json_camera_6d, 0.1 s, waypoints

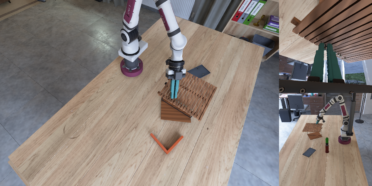R 171 13 612, 5 90 44, 99 -9 8, 6. Camera 725, 0 -50 -87
{"arm": {"position": [0.171, 0.013, 0.612], "rotation": [-0.109, -0.434, 0.894, 0.993, -0.093, 0.075], "gripper": 0.006}}

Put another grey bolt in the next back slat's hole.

{"arm": {"position": [0.170, 0.014, 0.613], "rotation": [-0.108, -0.439, 0.892, 0.993, -0.092, 0.075], "gripper": 0.000}}
